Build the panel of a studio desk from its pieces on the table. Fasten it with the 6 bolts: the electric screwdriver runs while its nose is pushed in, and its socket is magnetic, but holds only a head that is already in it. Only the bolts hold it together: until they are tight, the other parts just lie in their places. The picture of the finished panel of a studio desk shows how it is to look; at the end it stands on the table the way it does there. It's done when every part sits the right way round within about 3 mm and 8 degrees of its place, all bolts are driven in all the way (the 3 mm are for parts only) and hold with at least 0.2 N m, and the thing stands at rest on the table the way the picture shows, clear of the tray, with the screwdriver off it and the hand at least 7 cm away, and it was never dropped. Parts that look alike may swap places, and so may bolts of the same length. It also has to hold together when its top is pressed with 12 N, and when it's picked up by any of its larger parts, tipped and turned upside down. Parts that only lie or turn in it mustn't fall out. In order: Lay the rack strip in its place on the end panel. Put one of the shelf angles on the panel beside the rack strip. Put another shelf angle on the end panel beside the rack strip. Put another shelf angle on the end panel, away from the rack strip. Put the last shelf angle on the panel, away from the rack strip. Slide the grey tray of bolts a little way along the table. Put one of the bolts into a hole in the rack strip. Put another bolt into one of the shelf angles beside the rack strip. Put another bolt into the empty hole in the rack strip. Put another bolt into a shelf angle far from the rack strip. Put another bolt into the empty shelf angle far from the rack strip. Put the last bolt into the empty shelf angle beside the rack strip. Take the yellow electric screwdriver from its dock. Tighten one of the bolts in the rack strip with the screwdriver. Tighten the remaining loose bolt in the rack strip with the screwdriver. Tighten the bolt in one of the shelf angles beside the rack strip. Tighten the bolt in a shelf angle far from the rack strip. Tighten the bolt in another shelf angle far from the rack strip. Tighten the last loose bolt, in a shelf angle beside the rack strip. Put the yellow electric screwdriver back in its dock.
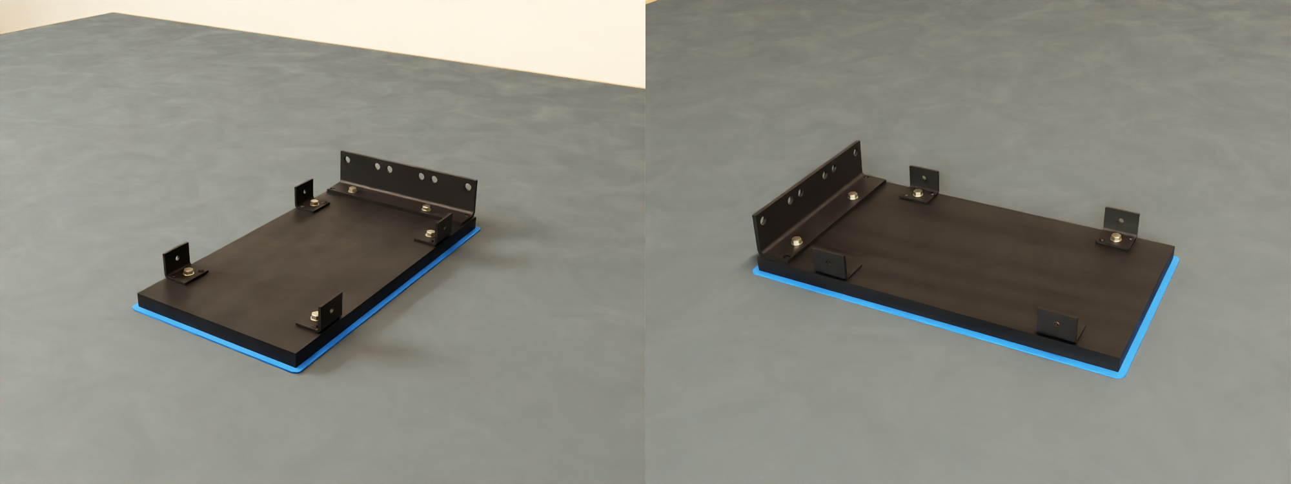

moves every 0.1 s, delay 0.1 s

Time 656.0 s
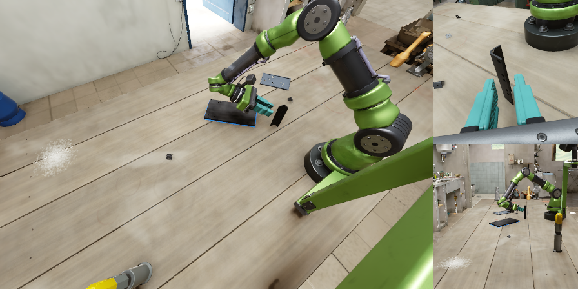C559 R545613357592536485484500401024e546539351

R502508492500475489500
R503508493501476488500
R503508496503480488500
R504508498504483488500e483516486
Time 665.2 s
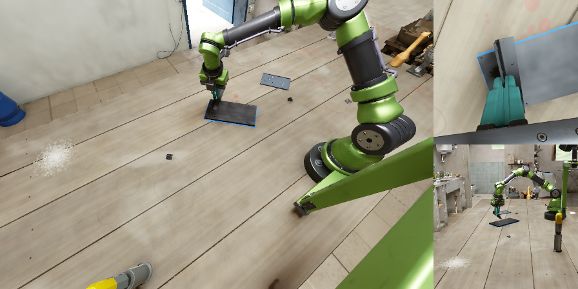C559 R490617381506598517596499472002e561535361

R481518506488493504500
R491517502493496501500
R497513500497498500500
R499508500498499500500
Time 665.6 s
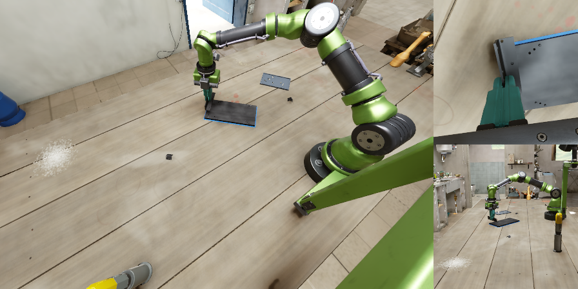C559 R483624383500600501598500481002e557547367

R500505500
hold
hold
hold
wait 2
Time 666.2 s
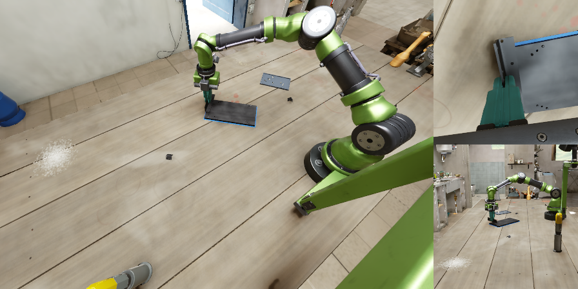C559 R482626383500600500598500482002e556549367

hold
hold
hold
hold
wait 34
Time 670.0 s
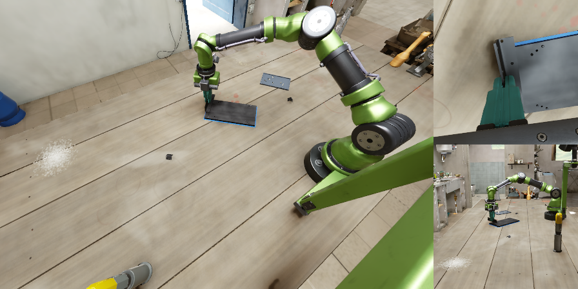C559 R482626383500600500598500482002e556549367

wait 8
R500501498
R499502495
R499503493
R498503493
R498503493500500501500
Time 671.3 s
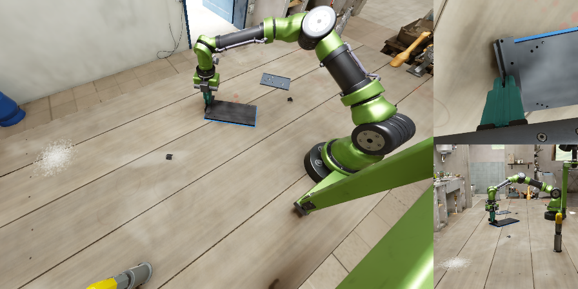C559 R482626381500600500598500481002e556549367

R499504494
R500503496
R500503498
hold
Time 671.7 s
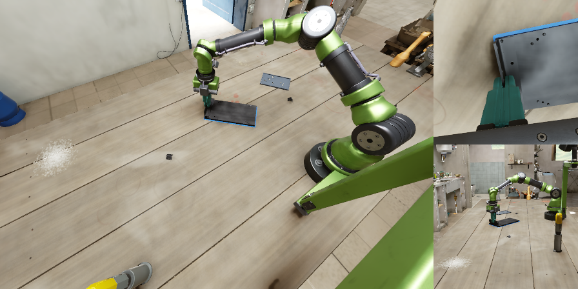C559 R482628379500600500598500481002e556549367

R500502500
hold
hold
hold
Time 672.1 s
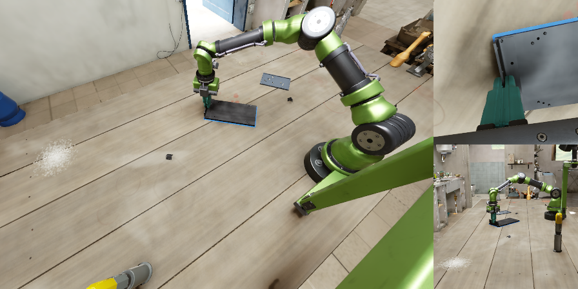C559 R482629379500600500598500481002e556549367

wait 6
R499501500
hold
R500502500499499500500
R500502500
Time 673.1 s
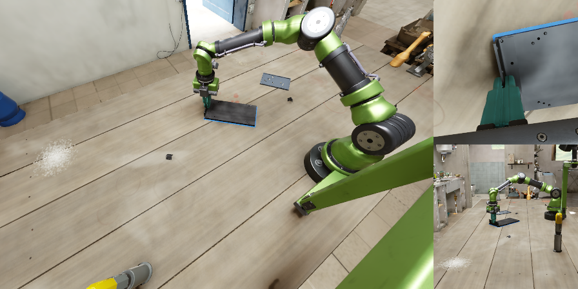C559 R482629379500600500598500482002e555550367

R500502500
R500502500
R500503500
R500504500
hold
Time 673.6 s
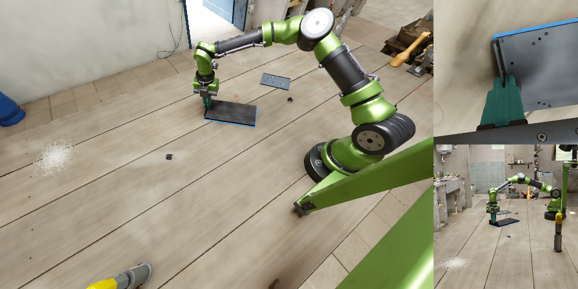C559 R481629379500600499598500482002e555550367

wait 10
R500503500
R501503500500500500515
R501502500500500500510
hold
hold
hold
R500501500
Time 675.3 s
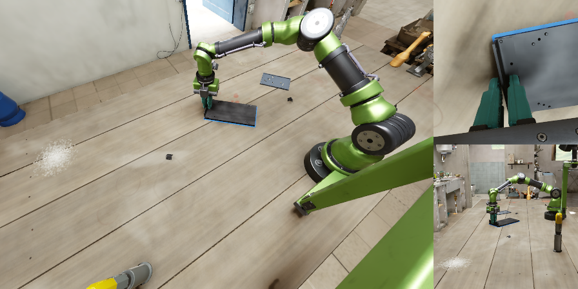C559 R482630379500600499598500482012e555550367

hold
hold
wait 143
R500497500
R499493500
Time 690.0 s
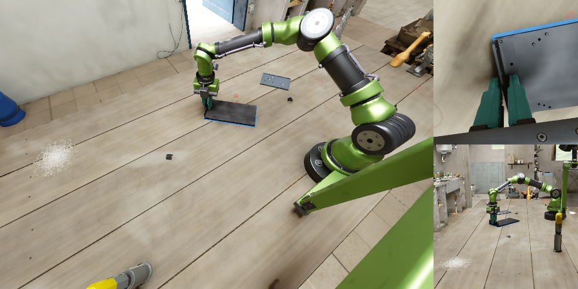C559 R482630379500600499598500482012e555550367

R499489500e502497500
R500487500
R501486500500502500522
R501486500500505500500
